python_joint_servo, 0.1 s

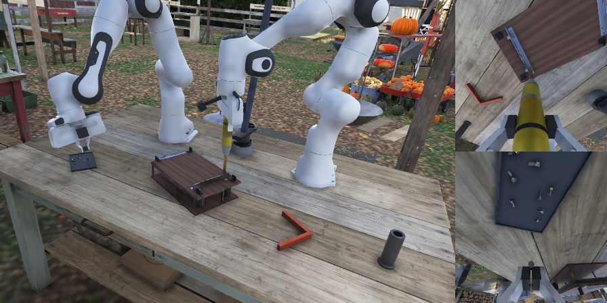R joints -29 16 15 139 28 34 -114, 518 -447 92, 0 34 -94, -96 26 9, 2. L joints 40 -19 0 148 0 52 -8, 375 93 278, 0 1 -100, -75 -66 -1, 34. Camera 1263 511 648, -82 -38 -43, -45 89 8
right.servo_j([-0.512, 0.278, 0.254, 2.425, 0.495, 0.598, -1.982])
right.gripper.move(0.002)
left.servo_j([0.705, -0.333, -0.001, 2.576, -0.002, 0.905, -0.141])
left.gripper.move(0.034)

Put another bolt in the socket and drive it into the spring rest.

right.servo_j([-0.531, 0.255, 0.253, 2.417, 0.612, 0.723, -1.813])
right.gripper.move(0.000)
left.servo_j([0.704, -0.325, 0.000, 2.587, -0.004, 0.883, -0.138])
left.gripper.move(0.000)
